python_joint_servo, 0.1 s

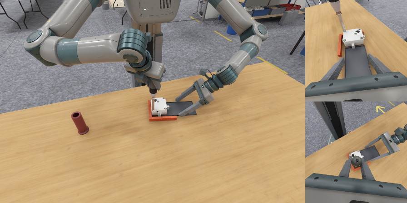R joints 60 40 -62 104 -80 95 105, 498 -140 184, -36 36 -86, 70 71 0, 32. L joints 51 34 -81 95 -85 52 -59, 501 0 18, -19 -68 -71, -97 26 1, 96. Torso joints 751. Base. Camera 994 -313 589, -69 23 -69, 32 95 0
right.servo_j([1.055, 0.704, -1.089, 1.818, -1.393, 1.654, 1.841])
right.gripper.move(0.032)
left.servo_j([0.896, 0.588, -1.405, 1.664, -1.483, 0.899, -1.038])
left.gripper.move(0.096)
torso.move(0.751)
base.move(0.000, 0.000, 0.000)

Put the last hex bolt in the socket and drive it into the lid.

right.servo_j([1.063, 0.713, -1.113, 1.820, -1.388, 1.627, 1.831])
right.gripper.move(0.023)
left.servo_j([0.887, 0.577, -1.399, 1.659, -1.467, 0.891, -1.055])
left.gripper.move(0.086)
torso.move(0.750)
